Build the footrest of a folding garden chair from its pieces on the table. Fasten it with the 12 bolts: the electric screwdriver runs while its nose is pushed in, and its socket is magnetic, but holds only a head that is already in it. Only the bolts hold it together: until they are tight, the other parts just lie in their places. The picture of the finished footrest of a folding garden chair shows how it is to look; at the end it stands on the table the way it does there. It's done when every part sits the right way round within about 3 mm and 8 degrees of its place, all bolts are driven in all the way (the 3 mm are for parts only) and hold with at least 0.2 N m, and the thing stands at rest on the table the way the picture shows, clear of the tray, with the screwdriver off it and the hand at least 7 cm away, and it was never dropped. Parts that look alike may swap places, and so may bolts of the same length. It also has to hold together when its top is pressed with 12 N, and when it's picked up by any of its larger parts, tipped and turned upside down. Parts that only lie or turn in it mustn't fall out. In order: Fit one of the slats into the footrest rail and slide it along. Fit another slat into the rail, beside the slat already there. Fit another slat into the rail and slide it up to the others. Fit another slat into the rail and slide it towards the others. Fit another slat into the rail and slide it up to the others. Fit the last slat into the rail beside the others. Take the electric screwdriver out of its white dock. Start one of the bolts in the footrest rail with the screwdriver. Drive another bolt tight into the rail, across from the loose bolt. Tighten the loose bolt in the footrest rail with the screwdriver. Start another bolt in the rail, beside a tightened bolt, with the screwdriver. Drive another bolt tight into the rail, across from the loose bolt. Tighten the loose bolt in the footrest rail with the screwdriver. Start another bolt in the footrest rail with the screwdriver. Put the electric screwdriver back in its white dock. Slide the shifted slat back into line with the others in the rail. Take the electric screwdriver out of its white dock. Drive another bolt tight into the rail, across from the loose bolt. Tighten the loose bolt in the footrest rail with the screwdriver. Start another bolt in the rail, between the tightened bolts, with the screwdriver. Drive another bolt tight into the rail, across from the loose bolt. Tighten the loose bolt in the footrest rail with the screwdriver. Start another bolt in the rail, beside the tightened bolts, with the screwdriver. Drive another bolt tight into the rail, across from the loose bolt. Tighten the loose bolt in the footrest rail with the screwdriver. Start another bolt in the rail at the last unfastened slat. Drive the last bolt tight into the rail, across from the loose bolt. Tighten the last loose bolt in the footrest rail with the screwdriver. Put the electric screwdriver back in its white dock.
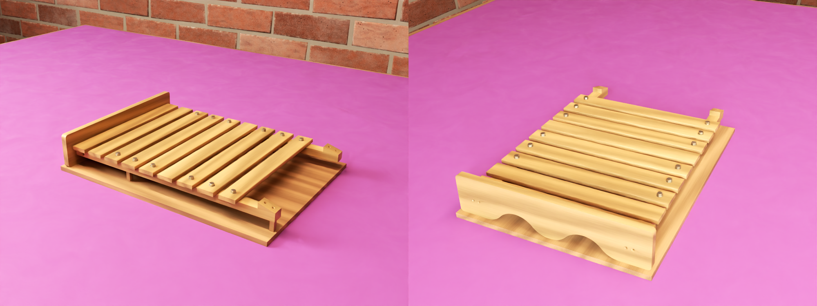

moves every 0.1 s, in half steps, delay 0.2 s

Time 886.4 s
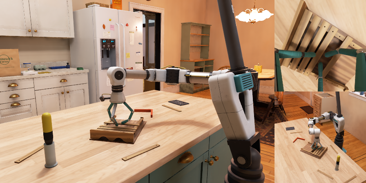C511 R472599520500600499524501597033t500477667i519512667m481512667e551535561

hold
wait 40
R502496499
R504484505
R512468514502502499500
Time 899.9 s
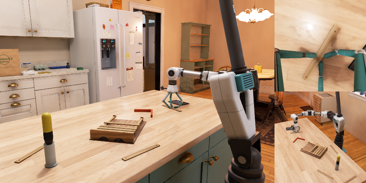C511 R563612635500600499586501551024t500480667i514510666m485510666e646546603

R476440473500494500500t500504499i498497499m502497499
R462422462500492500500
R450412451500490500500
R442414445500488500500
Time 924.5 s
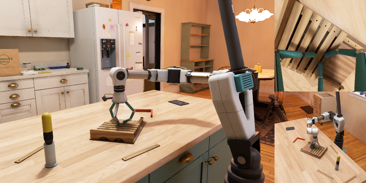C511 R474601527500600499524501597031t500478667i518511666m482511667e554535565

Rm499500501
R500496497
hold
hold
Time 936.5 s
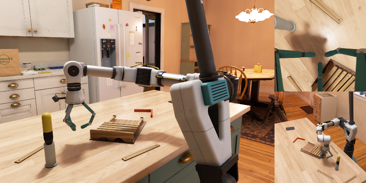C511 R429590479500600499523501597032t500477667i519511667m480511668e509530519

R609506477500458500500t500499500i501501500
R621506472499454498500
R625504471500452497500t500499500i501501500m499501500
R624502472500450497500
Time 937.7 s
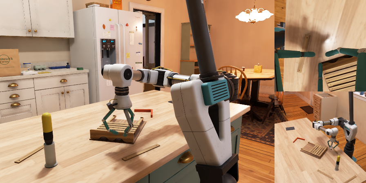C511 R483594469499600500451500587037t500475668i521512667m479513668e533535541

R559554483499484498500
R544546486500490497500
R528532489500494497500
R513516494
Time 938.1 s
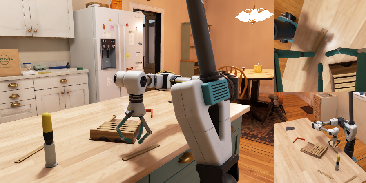C511 R498603466500600499437500578037t500475668i521512667m479513668e538542544

hold
hold
hold
hold
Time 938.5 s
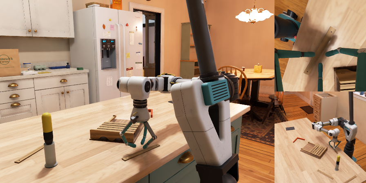C511 R501606465501600499436501577037t500475668i521512667m479513668e539544544

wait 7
R500500497
R502506496
R502510496
R502512496
R503512497
R503512497
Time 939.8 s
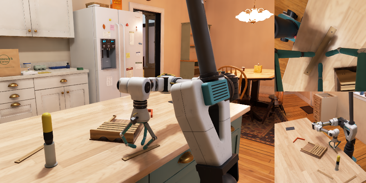C511 R501607465501600499436501577037t500475668i521512667m479513668e539545544

R504512499
R502512499
R502510499
R500510497
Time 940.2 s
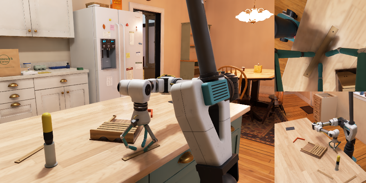C511 R501610465501600499436501577037t500475668i521512667m479513668e539546544

R500510497
R499510496
R499510496
R500510497
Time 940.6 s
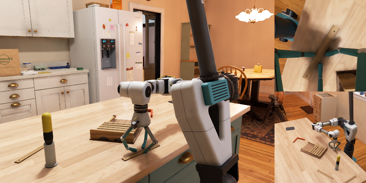C511 R501611465501600499436501577037t500475668i521512667m479513668e539547544

R499498498t500499501
R499496498
hold
Rt500499501
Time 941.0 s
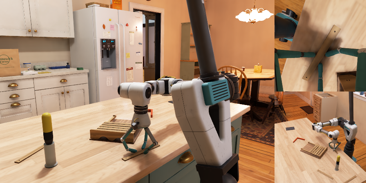C511 R501612465501600499436501577037t500476667i521513667m479513667e540547544

hold
Rt500499501
hold
Rt500505500i496497500m504497500
hold
Rt500505500i496498500m504497500
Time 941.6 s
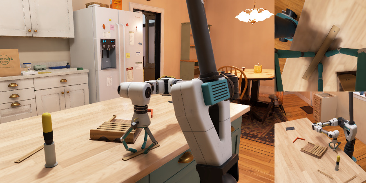C511 R501612465501600499436501577035t500476668i521512667m479512668e539547544

Rt500500499i499500500m504497500
R500500497t500501499m501499499
R500502497t500504498i497498498m503498498
R500502497t500505498i495497497m504497497
R500502497i496497498
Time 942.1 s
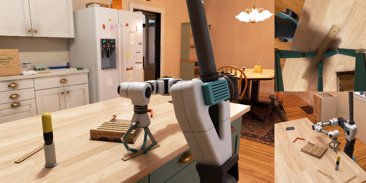C511 R501612465501600499436501577027t500479667i517511667m484510667e539547544

hold
R500504497m502497499
hold
Rm501496499
Ri499496500
hold
R500502497
Rt500504499
hold
Ri500496499
Ri499497499m502497499e506520500
hold
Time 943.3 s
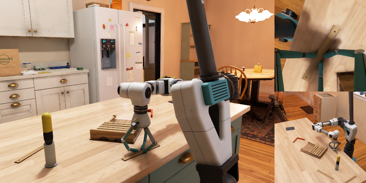C511 R501612465501600499436501577024t500480666i514510666m485510666e539548544

hold
R499494498
R500484500
R498468507
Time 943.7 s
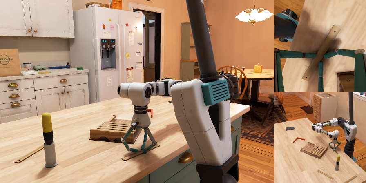C511 R501612465501600499436501577024t500480666i514511666m486511666e539550544

R496452517501504502500t500504499i498497499m502497499
R493428532501508502500e528444520
R489410549500512500500e540416528
R484406567500516500500
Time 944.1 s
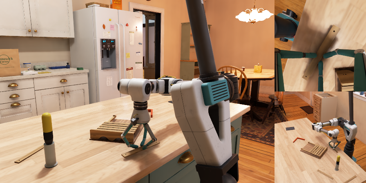C511 R501605468500600500437500578022t500481667i514509666m487509666e541545545

R481416582500522500500
R477442599500530500500
R475466612502534499500
R476484622502538499500
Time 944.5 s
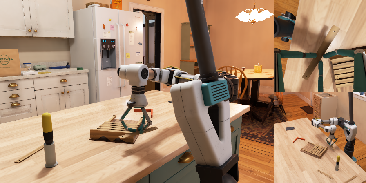C511 R498591481500600499447501585021t500481667i513509666m487509666e550534550

R475492627502540499500e578496523
R477496629500542500500
R475496627501542502500
R474498629503542500500
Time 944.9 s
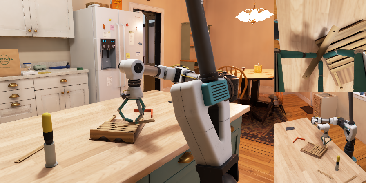C511 R494590499501600499465501594021t500481667i513509666m487509666e560533554

R474498631503542500500
R471496631503542500500
R469496632501542502500
R469502630501542502500
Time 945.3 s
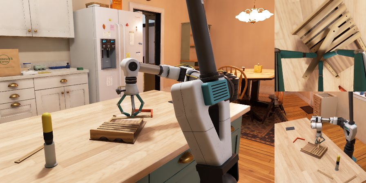C511 R489589525501600499492501600021t500481667i513509666m487509666e570533556

R473512624503540500500
R476522613503534500500
R479528601503526500500
R483530581503518500500
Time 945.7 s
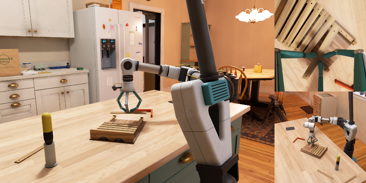C511 R484591546500600499515501599021t500481667i513509666m487509666e571534556

R487526559503512500500
R492516533
R496506514501504502500
hold
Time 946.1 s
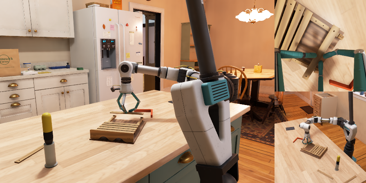C511 R482596557501600499524501597021t500481667i513509666m487509666e570535556

hold
hold
hold
hold
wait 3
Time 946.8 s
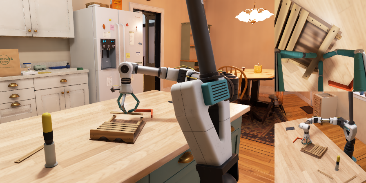C511 R482596559500600499525501597021t500481667i513509666m487509666e570535556

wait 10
R500502497
R500516497
R502530496
R502532496
R502528496
R500520497
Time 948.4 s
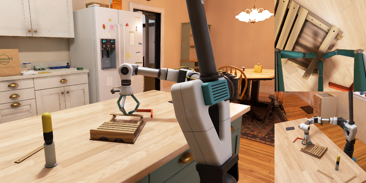C511 R482601559500600499525501597021t500481667i513509666m487509666e570537556

R500514497
hold
hold
hold
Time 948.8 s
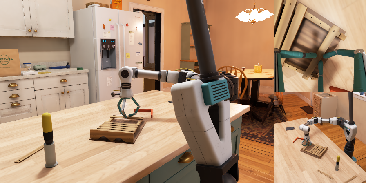C511 R482604559500600499525501597021t500481667i513509666m487509666e570539556

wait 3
Rt500504499
Rt500502499i501499500m499499500
Rt500498500i504501501m495501501
Rt500497501i506502502m493502502
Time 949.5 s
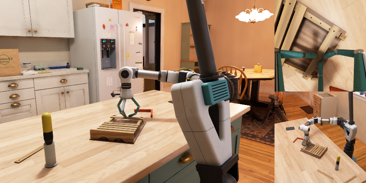C511 R482604558500600499525501597021t500481667i513509666m487509666e570539556

Rt500496501i506502502
Ri503501501
Rt500499500
hold
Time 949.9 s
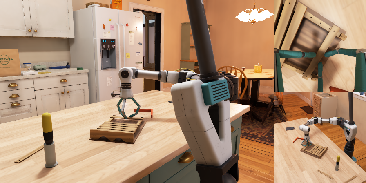C511 R482604558500600499525501597032t500478668i519511668m481511668e570539556

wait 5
R500496497
R500488497e500492500
R500480497498498501500
R500478497490500504500
R500480497477500507500
R500490500460500508500
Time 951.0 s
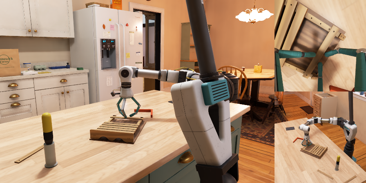C511 R482602558499600498524502597032t500477668i520511668m481511668e571537556

R501498502447500512500
R503504503439500515500
R501506504436500518500
R501508504438500517500
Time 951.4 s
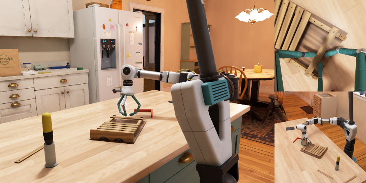C511 R481601557494595471523530593032t500477668i520511668m481511668e572542556

R500510503444500514500
R500512500459500511500
R499514496474500507500
R501514492
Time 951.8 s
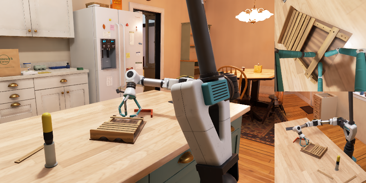C511 R481602556486580441520560577032t500477668i520511668m481511668e570551554

R499516490
R498512486
R496506483t500501500i499500500m501500500
R496500480
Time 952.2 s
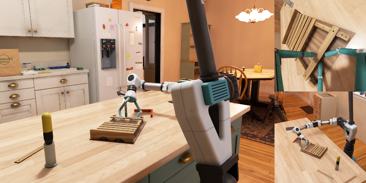C511 R481604554485576437519565574032t500477668i520511668m481511668e569553554

R497494481t500503500i497499500m502498500
R498488486t500502499i498498499m502498499
R499484493t500505497i495497497m505497497
R500480497t500507497i492495496m508496496
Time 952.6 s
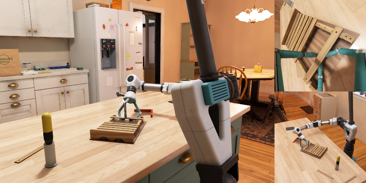C511 R480604552485576437519564574028t500480667i517510668m482510667e570554554

R500482500t500504499i495498498m505498498
R501486502t500504499i495497499m505497499
R503494503t500504499i496498499m504497499
R503498503t500504499i496497499m504497499
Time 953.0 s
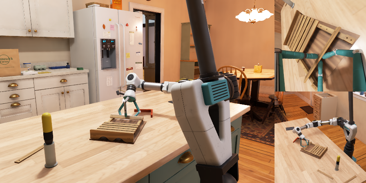C511 R480602552485576437519564574013t500486665i511506664m489506664e569553554

Rt500504500i496498500m504498500
Rt500504500i497498500m503498500
Rt500505499i497498500m503498500
Rt500505498i497497499m503497499
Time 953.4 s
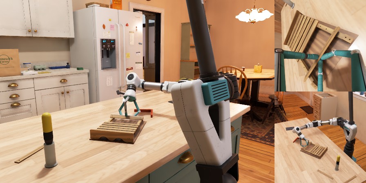C511 R480602553485576437519565574004t500490665i506505664m494504664e569553554

Rt500505498
Rt500505498i497496498m504496498
R500492497503500500500
R502484499507500499500
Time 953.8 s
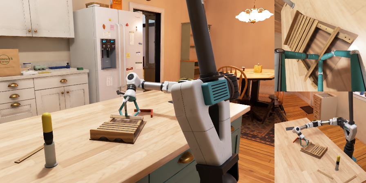C511 R480602553485576437519564574003t500490665i506505665m494505665e569553554

R500480500522500494500m503496498
R502482499537500491500
R500484500552500487500
R502488499561500485500
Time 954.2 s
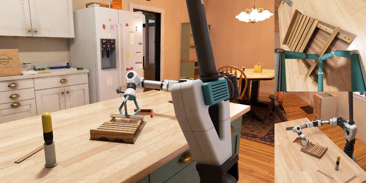C511 R480600554486581443520559578003t500490665i506504665m494504665e570551554

R501488502565500483500
R501490502566500485500
R500492500566500485500m503495498
R499494498566500485500
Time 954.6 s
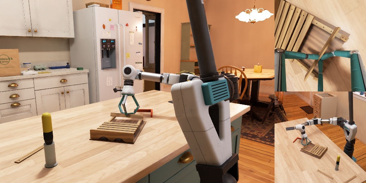C511 R481600557495597478524522595003t500490665i506504665m494504665e572541556

R500496497567500482500i497495498
R500496500565500483500e459456493
R500498500563500485500
R500498500558500487500m503496497
